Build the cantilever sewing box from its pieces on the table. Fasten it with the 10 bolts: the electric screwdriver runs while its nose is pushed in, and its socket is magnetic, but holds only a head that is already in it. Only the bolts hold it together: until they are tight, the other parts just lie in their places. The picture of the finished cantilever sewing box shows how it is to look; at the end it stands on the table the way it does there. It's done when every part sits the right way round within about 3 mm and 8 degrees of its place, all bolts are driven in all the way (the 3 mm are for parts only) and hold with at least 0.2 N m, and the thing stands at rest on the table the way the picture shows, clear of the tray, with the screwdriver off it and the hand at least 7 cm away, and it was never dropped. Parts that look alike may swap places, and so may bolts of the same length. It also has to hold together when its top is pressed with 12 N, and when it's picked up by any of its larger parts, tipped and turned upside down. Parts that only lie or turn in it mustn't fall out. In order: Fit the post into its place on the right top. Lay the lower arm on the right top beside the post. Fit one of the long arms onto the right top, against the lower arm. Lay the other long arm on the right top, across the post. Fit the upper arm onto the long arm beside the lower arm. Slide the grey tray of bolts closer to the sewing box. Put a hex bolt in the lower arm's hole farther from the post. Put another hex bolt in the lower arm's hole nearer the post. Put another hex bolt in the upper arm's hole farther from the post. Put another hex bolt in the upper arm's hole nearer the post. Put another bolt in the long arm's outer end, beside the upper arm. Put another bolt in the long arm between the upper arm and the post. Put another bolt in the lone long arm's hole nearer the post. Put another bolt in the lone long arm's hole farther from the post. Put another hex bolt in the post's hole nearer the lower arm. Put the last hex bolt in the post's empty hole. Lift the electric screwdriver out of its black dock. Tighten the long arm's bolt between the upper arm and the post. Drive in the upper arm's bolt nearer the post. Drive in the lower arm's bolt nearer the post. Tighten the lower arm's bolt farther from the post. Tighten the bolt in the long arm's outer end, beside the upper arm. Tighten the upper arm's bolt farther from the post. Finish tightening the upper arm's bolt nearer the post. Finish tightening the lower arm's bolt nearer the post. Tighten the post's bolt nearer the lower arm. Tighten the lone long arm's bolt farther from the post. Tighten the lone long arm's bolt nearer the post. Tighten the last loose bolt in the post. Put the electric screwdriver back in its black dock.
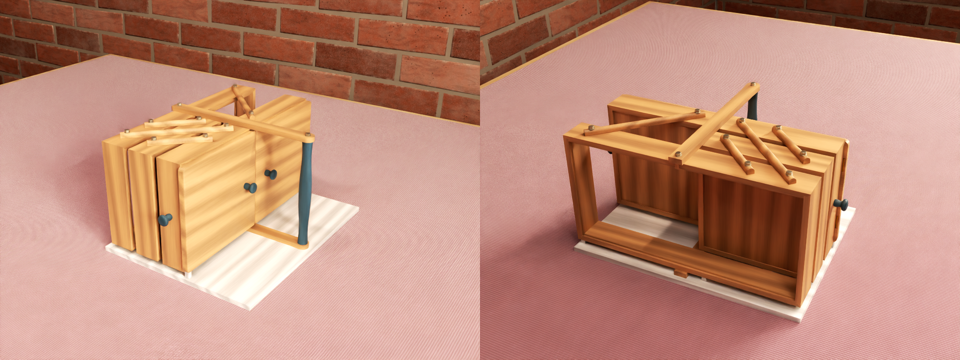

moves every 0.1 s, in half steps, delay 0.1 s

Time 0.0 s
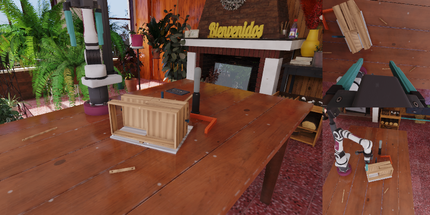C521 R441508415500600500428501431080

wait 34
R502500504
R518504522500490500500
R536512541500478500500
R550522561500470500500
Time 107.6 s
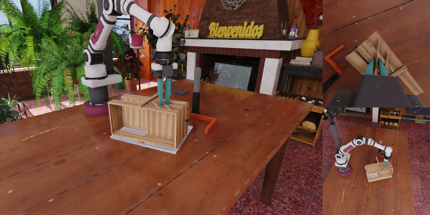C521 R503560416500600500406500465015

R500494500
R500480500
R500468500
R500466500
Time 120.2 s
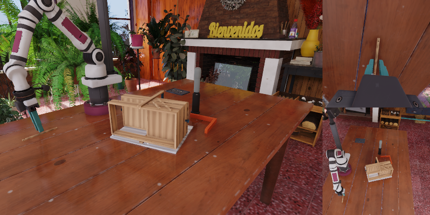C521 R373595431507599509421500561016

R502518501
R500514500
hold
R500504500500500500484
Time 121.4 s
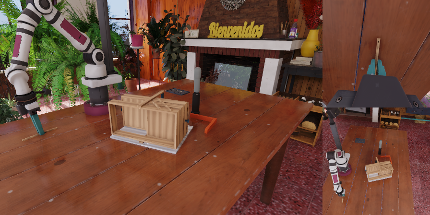C521 R373598431507599509420500561007

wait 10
R500502500
R503486499500498500500
R506464497500496500500
R516452488500486500500
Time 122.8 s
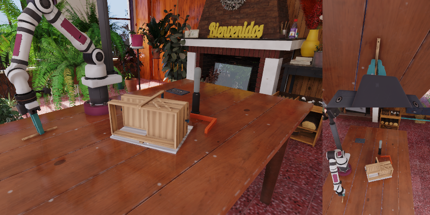C521 R373596430507599509420500560006

R528454479500474500500
R537458475501466498500
R543460474501464498500
R544464475501462498500
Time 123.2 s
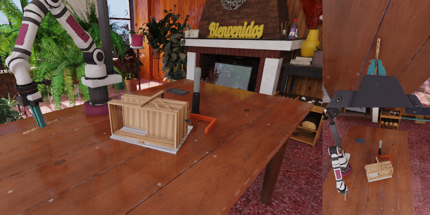C521 R379586426504599510410500544006

R546466476501460498500
R548468477499460497500
R550470478499462497500
R550472480501462498500
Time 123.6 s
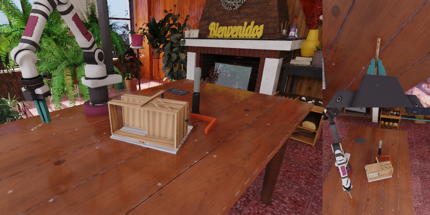C521 R390578421501599511401500513006

R549474482501462498500
R550474485499462497500
R550472485499462497500
R552474486500460500500
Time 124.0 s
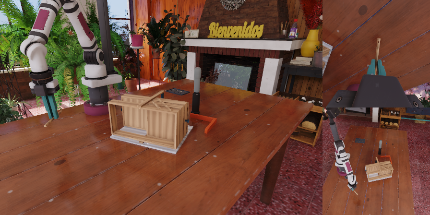C521 R399573418499599511401500489006

R553474488500460500500
R553476491501462498500
R553476491501462498500
R554476494501462498500
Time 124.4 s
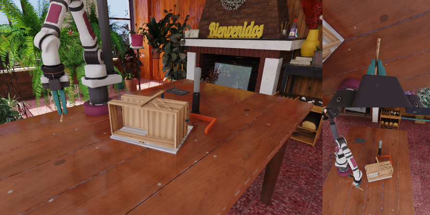C521 R410568416495599511408500462006

R556478495499460497500
R555480497499460497500
R554480498501462498500
R555478501501462498500
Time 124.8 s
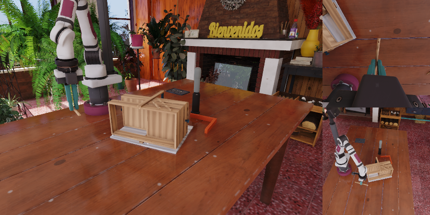C521 R421563415493599509422500437006

R555478504501462498500
R554480506500462500500
R554482506501462498500
R555484508501462498500
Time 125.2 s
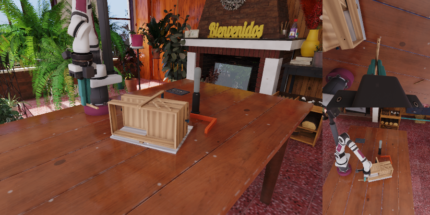C521 R433559416490599506443500418006

R556484511501462498500
R555484513501460498500
R554484515501460498500
R553486516501462498500
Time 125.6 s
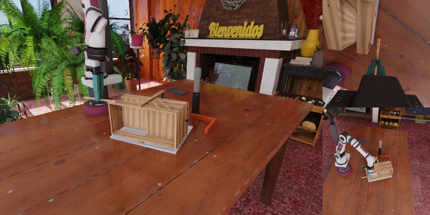C521 R444555418489599504469500405006

R553488516499462497500
R552490518501462498500
R553492521501462498500
R553494523501462498500
